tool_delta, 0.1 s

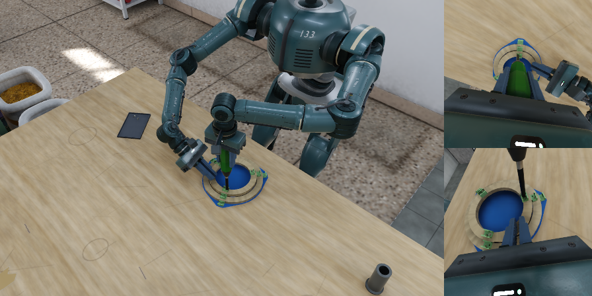R -65 959 809, 67 64 -38, -49 0 -87, 7. L -14 821 750, 0 100 2, -87 -1 49, 33. Base. Camera 1759, -2 72 70, 100 3 0

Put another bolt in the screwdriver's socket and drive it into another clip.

R497499502500499500501 L499502502501501500467 B500500500
